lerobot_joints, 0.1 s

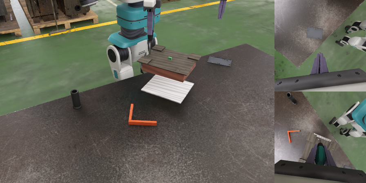R joints 103 53 -83 115 -75 102 -149, 392 -225 326, 0 0 -100, -55 84 0, 27. L joints 69 73 -55 110 -91 106 -15, 400 390 262, -1 1 -100, -76 -65 0, 2. Torso joints 402. Base. Camera 1230 -1032 802, -61 52 -59, 65 76 0
{"right_j1.pos": 103.0, "right_j2.pos": 53.3, "right_j3.pos": -82.7, "right_j4.pos": 114.9, "right_j5.pos": -75.1, "right_j6.pos": 102.5, "right_j7.pos": -149.3, "right_grip.pos": 21, "left_j1.pos": 68.9, "left_j2.pos": 73.3, "left_j3.pos": -55.1, "left_j4.pos": 109.6, "left_j5.pos": -91.1, "left_j6.pos": 106.2, "left_j7.pos": -15.3, "left_grip.pos": 1, "t1.pos": 401.9, "forward.pos": 0.0, "left.pos": 0.0, "turn_left.pos": 0.0}

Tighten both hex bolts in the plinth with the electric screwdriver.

{"right_j1.pos": 103.4, "right_j2.pos": 53.2, "right_j3.pos": -82.4, "right_j4.pos": 114.6, "right_j5.pos": -74.7, "right_j6.pos": 102.9, "right_j7.pos": -149.3, "right_grip.pos": 13, "left_j1.pos": 68.9, "left_j2.pos": 73.4, "left_j3.pos": -55.1, "left_j4.pos": 109.6, "left_j5.pos": -91.1, "left_j6.pos": 106.1, "left_j7.pos": -15.3, "left_grip.pos": 0, "t1.pos": 402.0, "forward.pos": 0.0, "left.pos": -0.1, "turn_left.pos": 0.0}
